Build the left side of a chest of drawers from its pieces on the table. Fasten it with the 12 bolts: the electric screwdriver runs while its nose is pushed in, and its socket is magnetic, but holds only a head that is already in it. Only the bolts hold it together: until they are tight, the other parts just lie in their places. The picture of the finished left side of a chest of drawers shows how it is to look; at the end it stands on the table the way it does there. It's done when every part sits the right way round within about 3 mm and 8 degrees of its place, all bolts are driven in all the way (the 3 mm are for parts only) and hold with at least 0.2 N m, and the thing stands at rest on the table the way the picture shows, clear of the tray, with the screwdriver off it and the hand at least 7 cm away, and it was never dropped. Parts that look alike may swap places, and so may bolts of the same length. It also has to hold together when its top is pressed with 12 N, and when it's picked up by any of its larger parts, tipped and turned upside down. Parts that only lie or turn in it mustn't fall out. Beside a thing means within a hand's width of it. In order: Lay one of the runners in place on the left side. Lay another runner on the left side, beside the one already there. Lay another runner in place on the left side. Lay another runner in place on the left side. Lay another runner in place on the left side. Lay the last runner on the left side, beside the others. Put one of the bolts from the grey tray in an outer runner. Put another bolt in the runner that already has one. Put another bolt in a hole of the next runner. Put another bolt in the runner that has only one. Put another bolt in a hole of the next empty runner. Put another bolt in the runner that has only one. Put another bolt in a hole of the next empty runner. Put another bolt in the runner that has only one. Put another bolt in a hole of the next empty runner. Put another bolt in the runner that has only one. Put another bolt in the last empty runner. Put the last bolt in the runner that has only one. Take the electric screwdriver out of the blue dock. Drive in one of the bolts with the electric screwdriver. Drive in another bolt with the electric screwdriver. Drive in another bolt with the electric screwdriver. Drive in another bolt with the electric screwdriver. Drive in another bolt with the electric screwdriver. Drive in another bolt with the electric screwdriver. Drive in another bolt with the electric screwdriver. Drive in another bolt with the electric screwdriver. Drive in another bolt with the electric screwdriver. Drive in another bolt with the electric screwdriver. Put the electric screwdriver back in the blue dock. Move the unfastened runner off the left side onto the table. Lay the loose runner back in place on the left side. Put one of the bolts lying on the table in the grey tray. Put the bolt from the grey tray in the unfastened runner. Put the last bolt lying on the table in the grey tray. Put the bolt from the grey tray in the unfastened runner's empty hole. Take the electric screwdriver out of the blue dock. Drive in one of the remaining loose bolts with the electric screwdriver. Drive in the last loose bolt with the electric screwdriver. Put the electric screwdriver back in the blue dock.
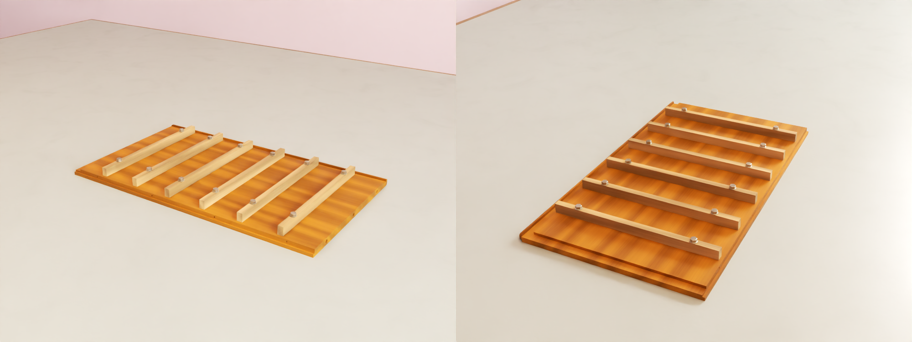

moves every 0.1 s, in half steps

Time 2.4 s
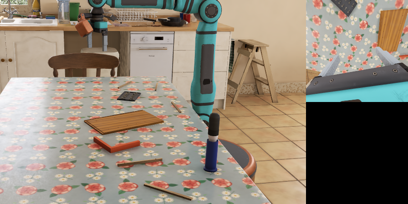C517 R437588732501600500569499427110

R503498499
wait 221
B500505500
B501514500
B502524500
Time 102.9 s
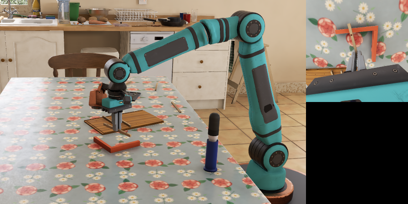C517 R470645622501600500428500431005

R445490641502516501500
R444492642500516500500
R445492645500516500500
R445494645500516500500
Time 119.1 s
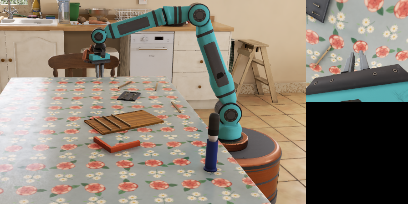C517 R430641809501600499417500445015

B484476500
B488483500
B492490500
hold
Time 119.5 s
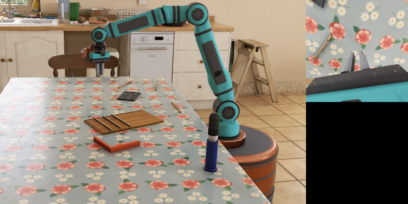C517 R429641818501600499417500445015

hold
hold
hold
hold
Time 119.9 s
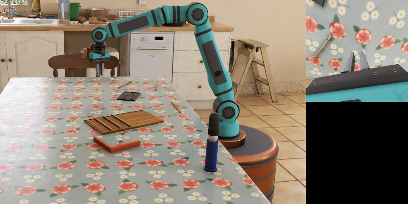C517 R429641818501600500417500445015

hold
hold
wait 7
R503496499500500500505
R509498504500506500500
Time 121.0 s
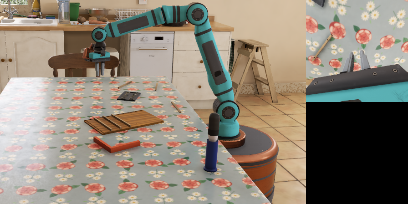C517 R429641818501600500417500445021

R522498510498514499503
R541502517497528498500
R558504525492540497505
R572508532492552497500
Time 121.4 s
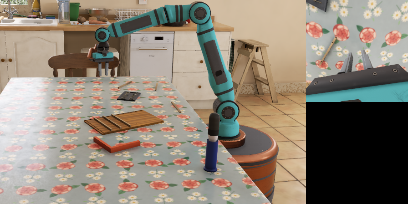C517 R435642821501600497409500458027

R580508538491560496506
R586508541491564496500
R587512542489566498505
R587512542489566498500
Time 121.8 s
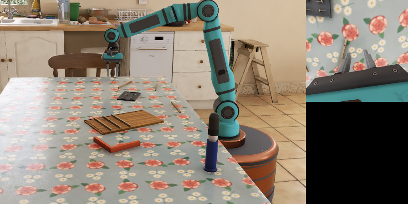C517 R448644827501600491400500491038

R588510545488568500504
R584508543488564500500
R577508540490560501500
R565508532492550502500
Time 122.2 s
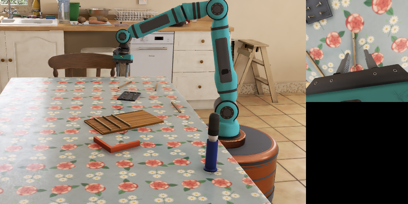C517 R460646833496599485404500526042

R552506526494538501500
R537502517497526501500
R521498511497514501505
R509498504
